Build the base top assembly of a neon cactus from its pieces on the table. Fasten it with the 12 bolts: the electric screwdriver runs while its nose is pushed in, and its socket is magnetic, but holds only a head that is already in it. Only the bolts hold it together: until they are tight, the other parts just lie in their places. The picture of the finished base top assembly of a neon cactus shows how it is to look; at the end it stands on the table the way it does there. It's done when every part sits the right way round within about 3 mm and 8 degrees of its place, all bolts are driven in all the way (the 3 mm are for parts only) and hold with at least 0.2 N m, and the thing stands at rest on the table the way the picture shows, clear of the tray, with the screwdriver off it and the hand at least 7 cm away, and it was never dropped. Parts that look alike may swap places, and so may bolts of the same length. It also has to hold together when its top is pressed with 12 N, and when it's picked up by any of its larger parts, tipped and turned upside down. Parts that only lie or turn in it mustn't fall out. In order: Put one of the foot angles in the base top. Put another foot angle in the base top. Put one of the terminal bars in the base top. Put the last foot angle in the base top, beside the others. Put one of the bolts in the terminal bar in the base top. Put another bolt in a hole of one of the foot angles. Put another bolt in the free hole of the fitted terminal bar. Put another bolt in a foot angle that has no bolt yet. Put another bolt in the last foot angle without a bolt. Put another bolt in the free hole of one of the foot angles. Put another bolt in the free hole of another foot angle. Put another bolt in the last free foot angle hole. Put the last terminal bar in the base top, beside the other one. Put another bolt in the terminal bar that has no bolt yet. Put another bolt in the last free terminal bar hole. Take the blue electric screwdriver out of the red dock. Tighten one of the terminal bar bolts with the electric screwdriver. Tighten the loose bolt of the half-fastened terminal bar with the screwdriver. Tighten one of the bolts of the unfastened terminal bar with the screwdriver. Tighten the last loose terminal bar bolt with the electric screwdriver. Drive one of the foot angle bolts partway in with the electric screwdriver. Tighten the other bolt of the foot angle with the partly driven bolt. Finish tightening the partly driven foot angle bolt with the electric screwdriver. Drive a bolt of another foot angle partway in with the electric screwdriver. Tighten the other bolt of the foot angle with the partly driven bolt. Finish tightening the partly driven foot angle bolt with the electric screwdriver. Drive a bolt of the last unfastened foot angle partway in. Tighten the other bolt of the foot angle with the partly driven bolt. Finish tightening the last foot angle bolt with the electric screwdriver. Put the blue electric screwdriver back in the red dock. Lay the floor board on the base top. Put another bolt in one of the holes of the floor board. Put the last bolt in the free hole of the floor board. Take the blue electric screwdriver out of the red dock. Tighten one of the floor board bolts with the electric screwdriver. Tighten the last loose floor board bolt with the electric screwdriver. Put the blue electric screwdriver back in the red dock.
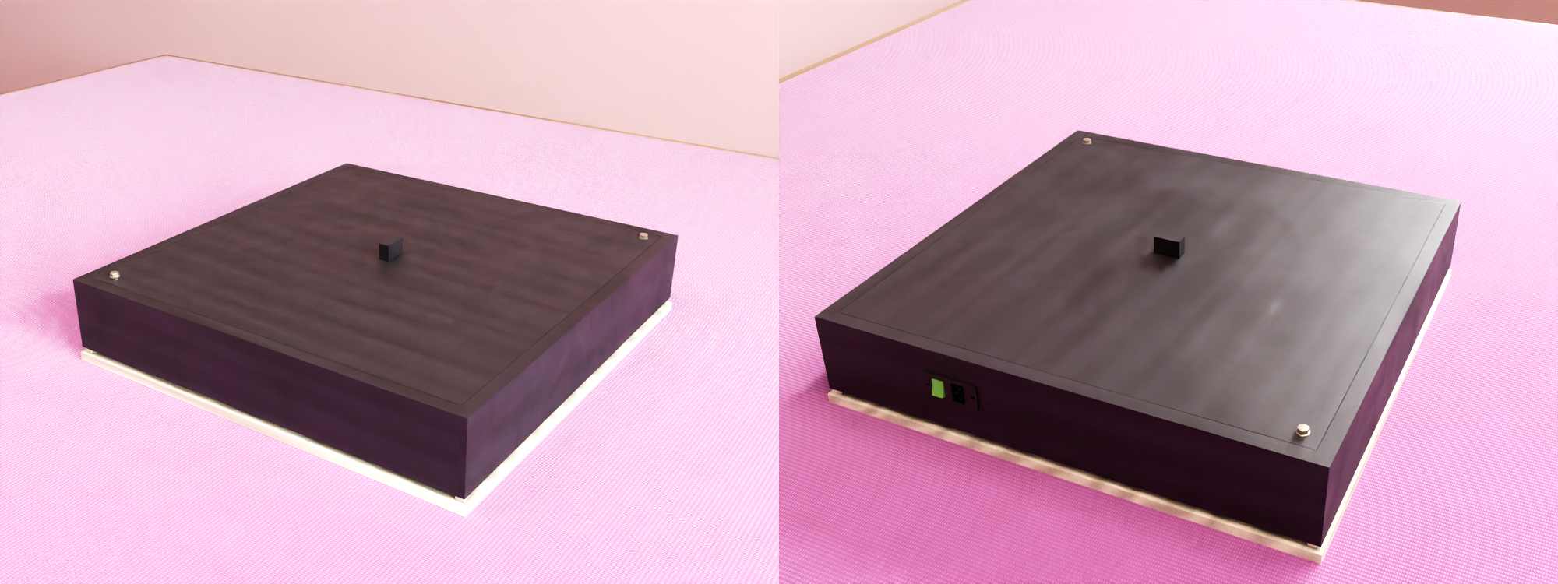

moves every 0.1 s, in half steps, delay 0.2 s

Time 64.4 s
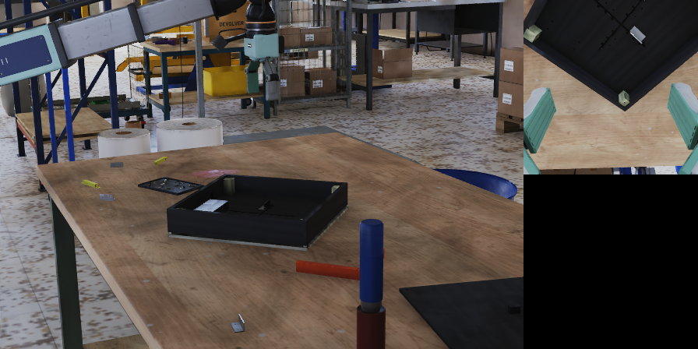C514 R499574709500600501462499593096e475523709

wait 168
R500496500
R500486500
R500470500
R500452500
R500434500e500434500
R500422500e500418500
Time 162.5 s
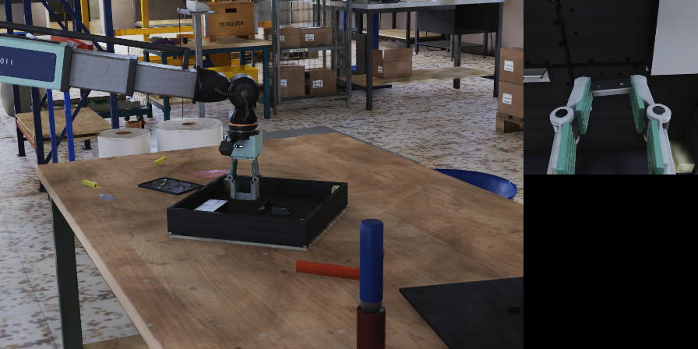C514 R488629721499600501406499535035e464568719

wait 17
R500502500
R501510498502502501500
R501518498501504503500
R501524498502506505500
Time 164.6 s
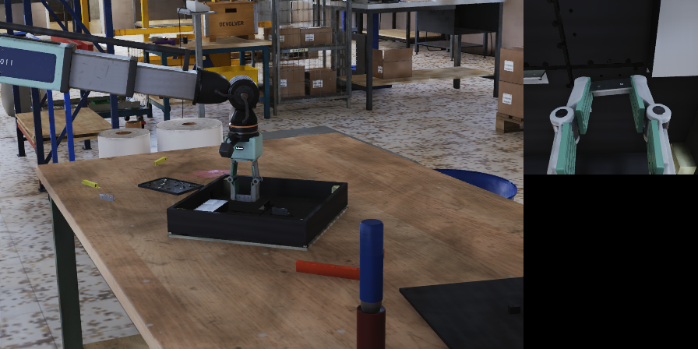C514 R488630721499600501406499535035e464569719

R500524500502506505500
R500522500
R500516500
R500510500499502502500
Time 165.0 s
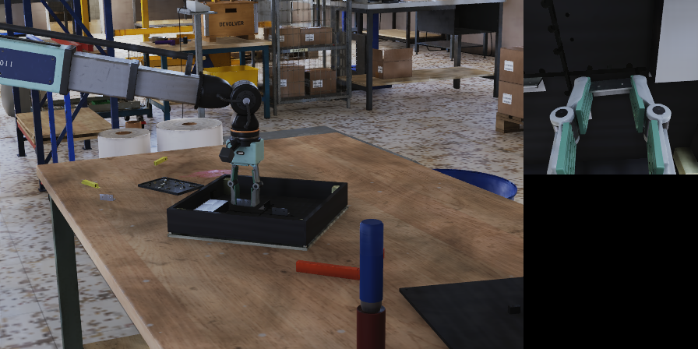C514 R488633721497600501407497538035e465571718

R500506500
hold
hold
hold
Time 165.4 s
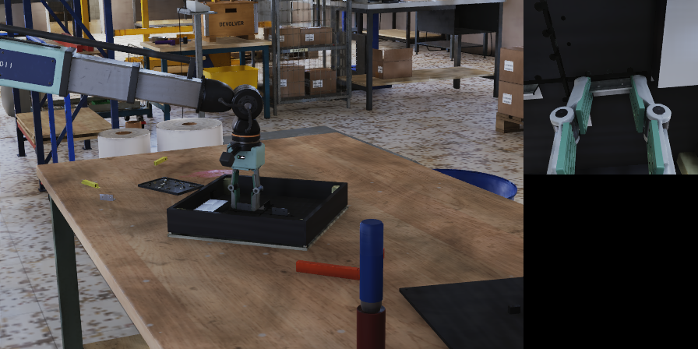C514 R488635721496600501408496539035e466573718

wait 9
R500500500503500499500
R500500500506500501500
hold
hold
hold
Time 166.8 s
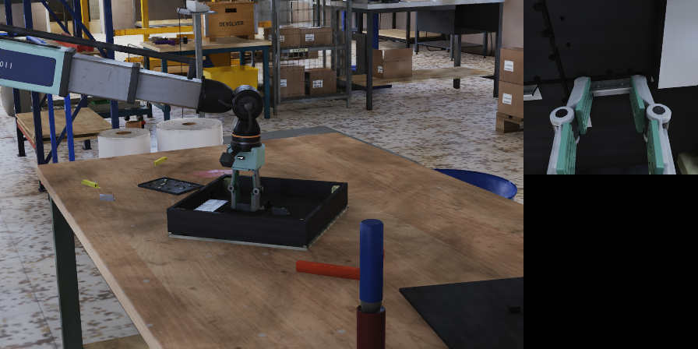C514 R488635721496600502408496539035e466573718

R500500500502500501500
hold
hold
hold
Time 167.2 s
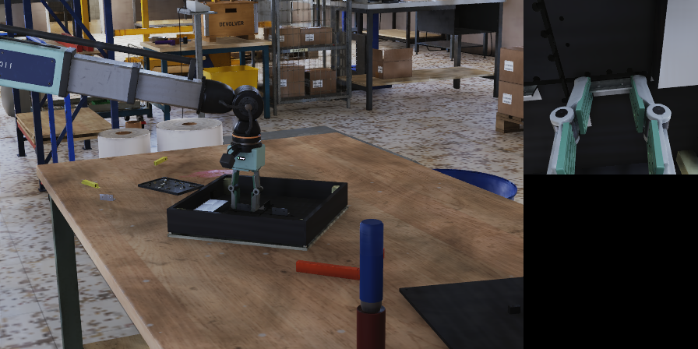C514 R488635721496600504408494539035e466573717

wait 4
R500502500
hold
R500504500
hold
R500504500
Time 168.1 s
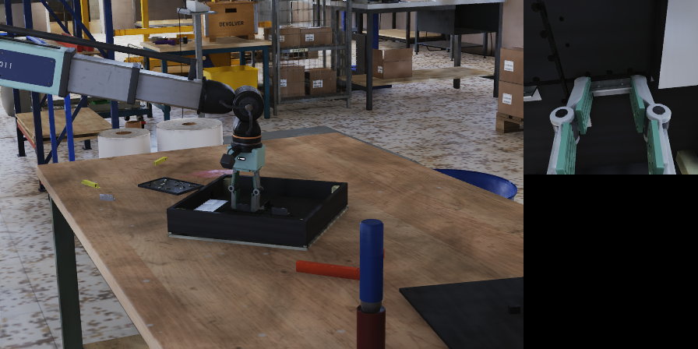C514 R488636721495600504408494539035e466573717

hold
R500500500
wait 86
R500500500500500500514
R500500500500500500507
hold
hold
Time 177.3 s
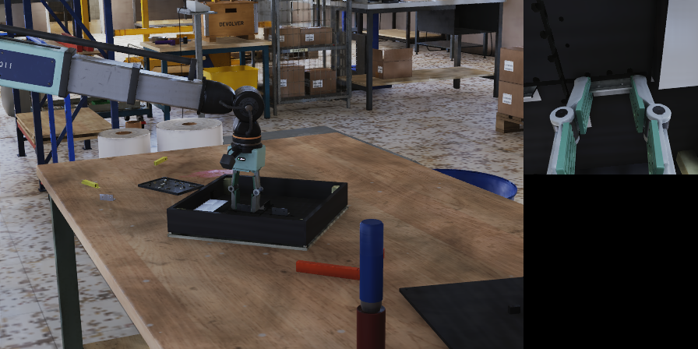C514 R488636721495600504408494539035e466574717

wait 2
R500498500
R500492500
R500482500
R498470499
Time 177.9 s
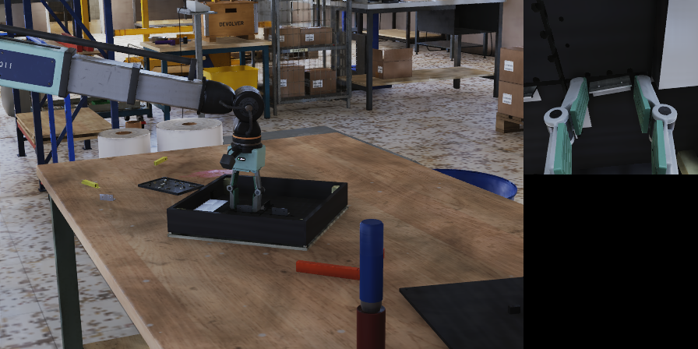C514 R488636721495600504408494539042e466574717

R496454502500500500505
R492438507
R475428520500504500508
R450428540500506500500
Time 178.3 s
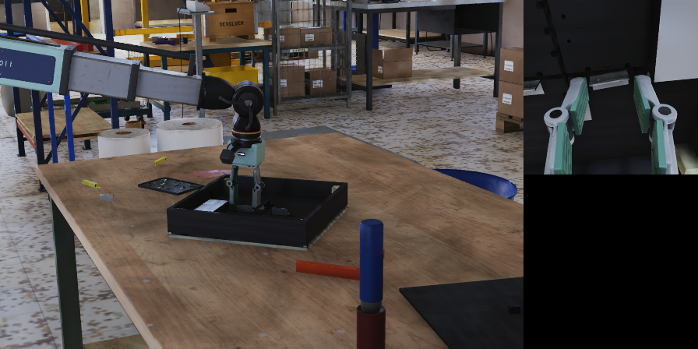C514 R488632721495600504408494539042e466570717

R424434561498510499507
R406446573498512499500
R398456578498514499506
R393466580501514498500
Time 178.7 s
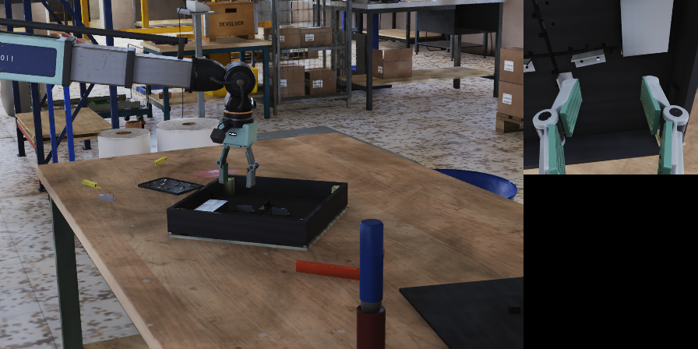C514 R482621726496600504409494541057e460561721

R391474583501514498507
R390478585501512498500
R391484587498514499505
R392490588498514499500
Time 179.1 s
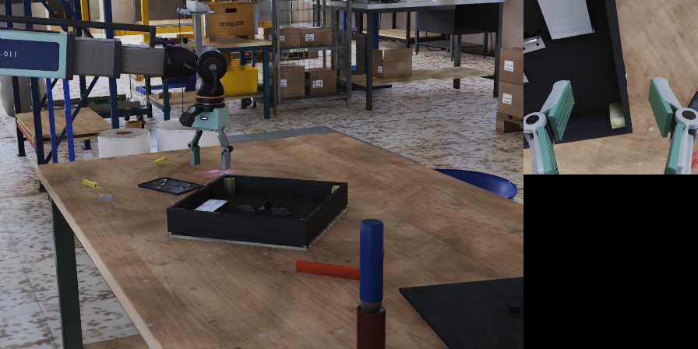C514 R466615738497600504412495548072e444556731

R392494588500514500500
R391498587500514500500
R389498586500514500500
R385500589500514500500
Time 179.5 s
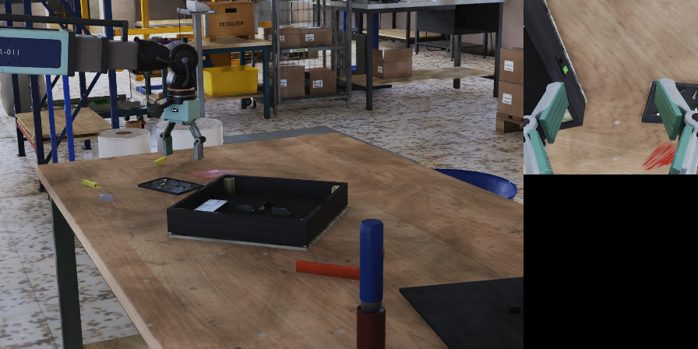C514 R450613751498600503416497554078e427554742

R385502589500514500500
R386504587500512500500
R387508586500512500500
R388508584500514500500
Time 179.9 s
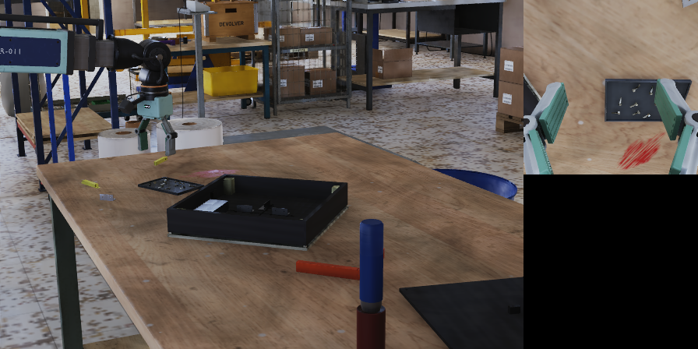C514 R432613765499600502420497560078e411553753

R390510585500514500500
R390510585500514500500
R389514586500514500500
R389518586500514500500
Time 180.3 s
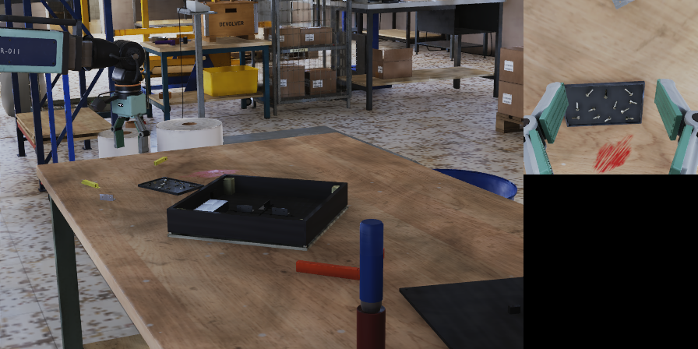C514 R415614778499600502425498566078e396554763

R390526585500514500500
R394534585500512500500
R407548576500512500500
R423562562
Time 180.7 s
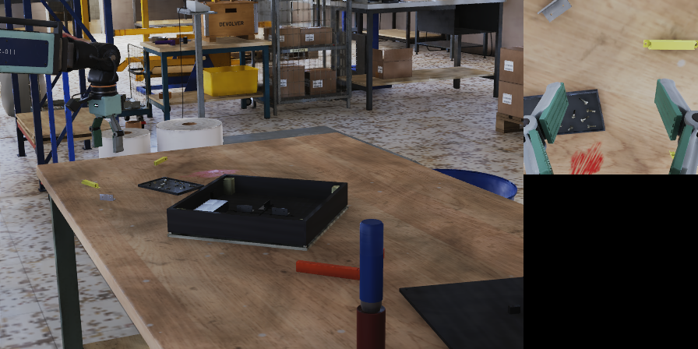C514 R400616790500600501429499570078e382556773

R448568544499506502500
R471564523501504503500
R487550511
R496536502
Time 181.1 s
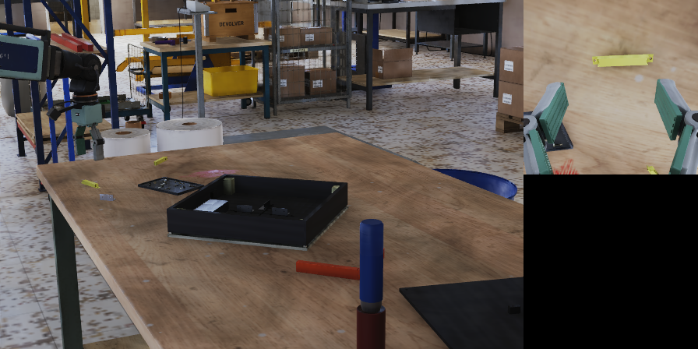C514 R385625802500600500434500575078e372562782

R497526501
R499518502500500500500
R500512500
hold
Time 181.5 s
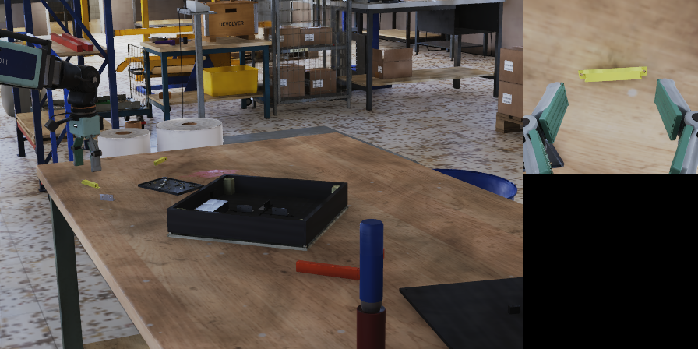C514 R384632803499600501434499576078e371568783

hold
hold
hold
hold
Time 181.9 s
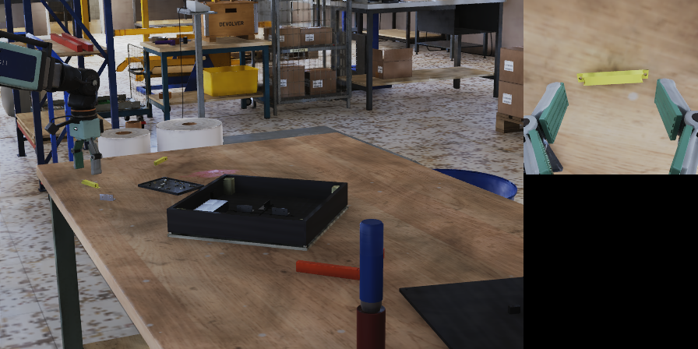C514 R384633803500600501434499576078e371569783

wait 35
R499510502500498500500
R501524503
R500534504500496500500
R502536505500496500500
R500532504
R501528503
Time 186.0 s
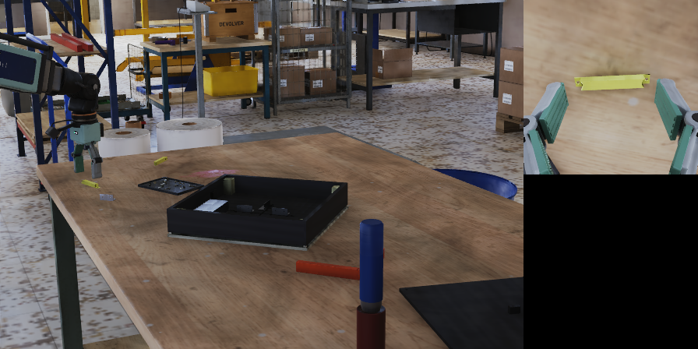C514 R384637803500600500433499575078e371571783

R500520500
R500514500
hold
hold
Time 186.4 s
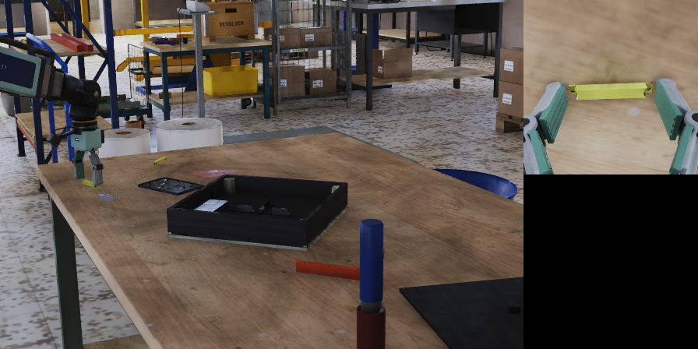C514 R384641804500600500433499574078e372575784

hold
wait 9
R500500500500500500460
R500500500500500500460
R500500500500500500460
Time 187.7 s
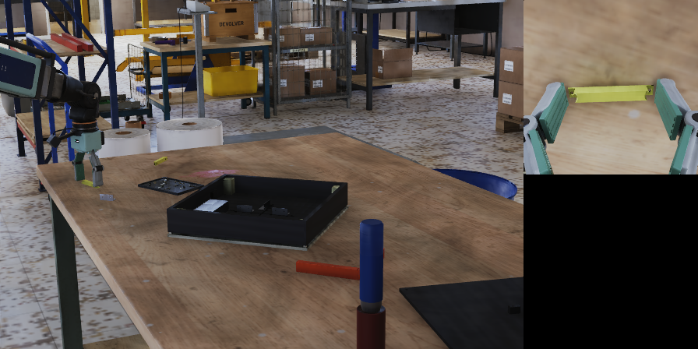C514 R384642804500600501433499574078e372576784

R500502500500500500490
R500502500500500500490
R500502500500500500490
hold
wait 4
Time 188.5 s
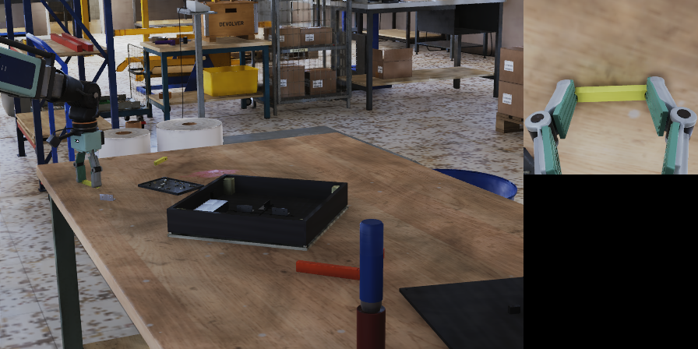C514 R384641804500600500433499574063e372576784

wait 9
R500500500
R500494500
R500486500
R505476496
R513466489500502500500
R529458473500506500500
R547454458500512500500
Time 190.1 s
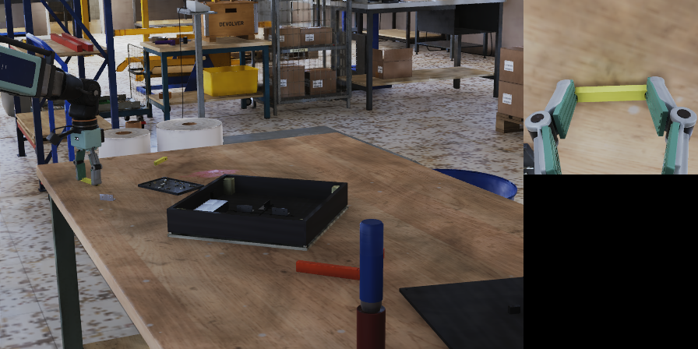C514 R384640803500600500433499574063e372575784

R569454438500516500500
R589456424501522498500
R600460412499524497500
R606466406499526497500
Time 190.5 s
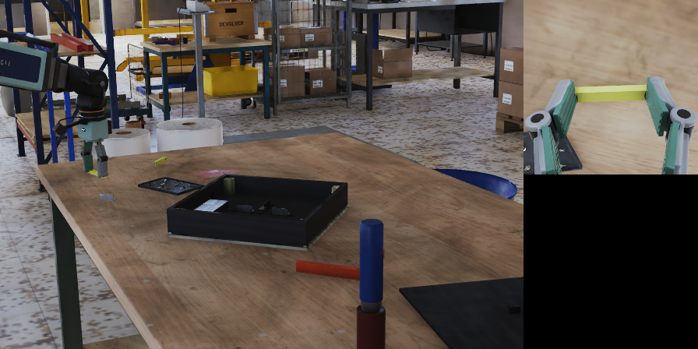C514 R391632797499600501437499578063e376569779

R608472403498526499500
R609476401498526499500
R612480400498526499500
R611482402498526499500
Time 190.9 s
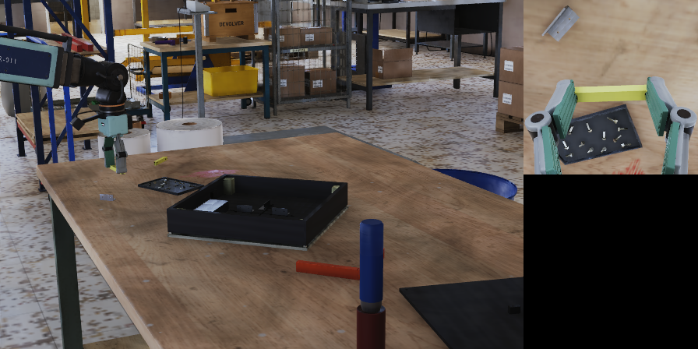C514 R407627783500600501448499586063e388565768

R611486402498526499500
R608488403498526499500
R608488403498526499500
R607488400498528499500
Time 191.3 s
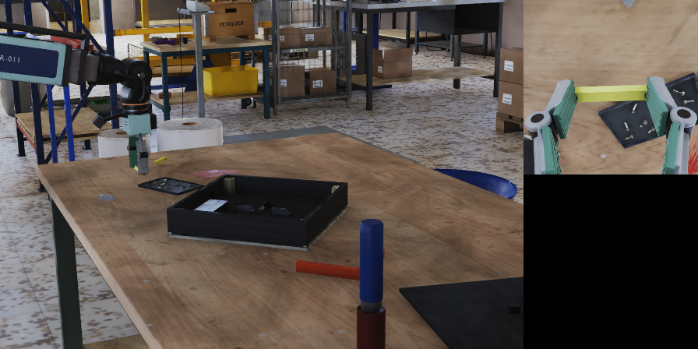C514 R424624768500600501460499592063e402562756

R609490401498528499500
R610492399498528499500
R613494398498526499500
R613496398498526499500
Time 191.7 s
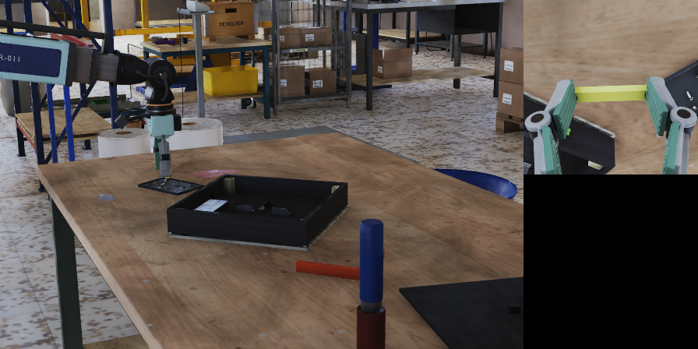C514 R441622753500600501474499597063e416561745

R613498398498526499500
R612498400498526499500
R611498402498526499500
R611498402498526499500
